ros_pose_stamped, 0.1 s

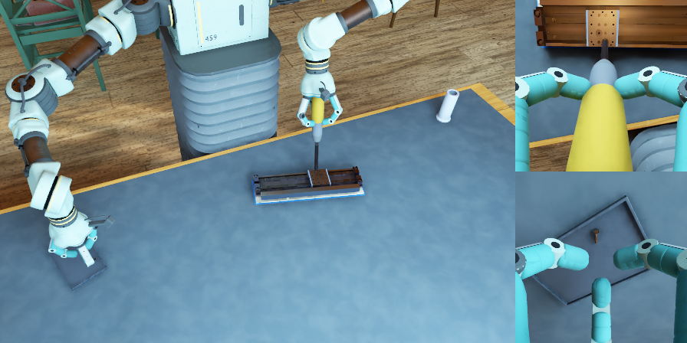R 506 -518 42, 1 0 -100, 74 -67 0, 25, tips 0 -21 132, 18 10 133, -18 11 132. L 412 158 180, 30 -3 -95, 25 -96 11, 24, tips 0 21 132, 16 -9 132, -18 -10 131. Base. Camera 1218 -331 986, -63 24 -73, 36 93 0
right_pose: {position: {x: 0.5059, y: -0.5181, z: 0.0416}, orientation: {x: 0.914, y: 0.405, z: 0.003, w: 0.001}}
right_gripper: {position: 0.0255}
right_thumb: {thumb_x: 0.0000, thumb_y: -0.0207, thumb_z: 0.1324}
right_index: {index_x: 0.0176, index_y: 0.0103, index_z: 0.1327}
right_middle: {middle_x: -0.0182, middle_y: 0.0106, middle_z: 0.1325}
left_pose: {position: {x: 0.4116, y: 0.1576, z: 0.1801}, orientation: {x: 0.979, y: 0.134, z: 0.147, w: 0.035}}
left_gripper: {position: 0.0242}
left_thumb: {thumb_x: 0.0000, thumb_y: 0.0212, thumb_z: 0.1315}
left_index: {index_x: 0.0161, index_y: -0.0090, index_z: 0.1321}
left_middle: {middle_x: -0.0180, middle_y: -0.0101, middle_z: 0.1314}
base: {forward: 0.0000, left: 0.0000, turn_left: 0.000}

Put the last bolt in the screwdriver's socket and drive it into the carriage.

right_pose: {position: {x: 0.5056, y: -0.5180, z: 0.0419}, orientation: {x: 0.914, y: 0.405, z: 0.003, w: 0.001}}
right_gripper: {position: 0.0253}
right_thumb: {thumb_x: 0.0000, thumb_y: -0.0209, thumb_z: 0.1325}
right_index: {index_x: 0.0181, index_y: 0.0108, index_z: 0.1327}
right_middle: {middle_x: -0.0178, middle_y: 0.0099, middle_z: 0.1327}
left_pose: {position: {x: 0.4115, y: 0.1615, z: 0.1811}, orientation: {x: 0.980, y: 0.134, z: 0.146, w: 0.035}}
left_gripper: {position: 0.0097}
left_thumb: {thumb_x: 0.0010, thumb_y: 0.0070, thumb_z: 0.1217}
left_index: {index_x: -0.0028, index_y: 0.0030, index_z: 0.1161}
left_middle: {middle_x: -0.0028, middle_y: -0.0003, middle_z: 0.1185}
base: {forward: 0.0000, left: -0.0002, turn_left: 0.000}
